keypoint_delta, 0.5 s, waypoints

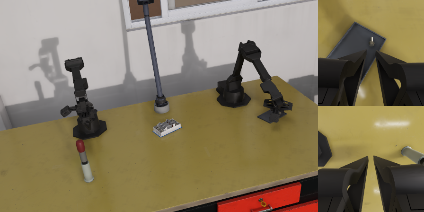R -453 906 1457, 0 100 0, 27 0 -96, 9. L 588 1048 1689, 29 78 55, 89 0 -46, 16. Camera 1095, -5 49 87, 99 10 0

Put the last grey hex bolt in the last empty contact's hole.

R500500500 L513531521494500503501500498
